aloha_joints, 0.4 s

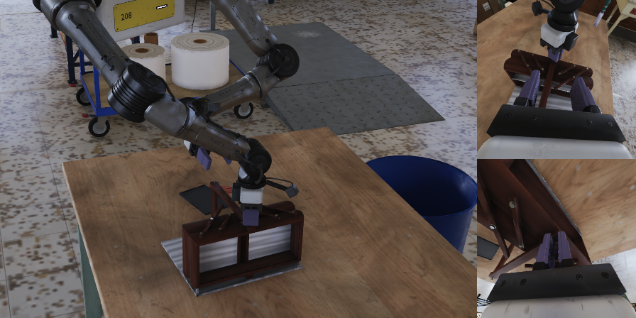R joints 68 12 -114 67 79 -56 -158, 529 -59 184, 0 0 -100, 65 -76 0, 10. L joints 41 21 -107 111 -36 -83 -82, 372 -15 277, 90 -26 -36, -28 -96 0, 54. Torso joints 599. Base. Camera 1549 -1257 1174, -59 66 -46, 74 67 2
[0.715, 0.371, -1.867, 1.944, -0.628, -1.453, -1.438, 0.57, 1.180, 0.208, -1.984, 1.161, 1.374, -0.983, -2.756, 0.10, 0.599, 0.000, 0.000, 0.000]

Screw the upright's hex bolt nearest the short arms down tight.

[0.716, 0.372, -1.867, 1.947, -0.627, -1.454, -1.439, 0.57, 1.187, 0.206, -1.996, 1.163, 1.383, -0.977, -2.911, 0.00, 0.598, 0.000, 0.000, 0.000]
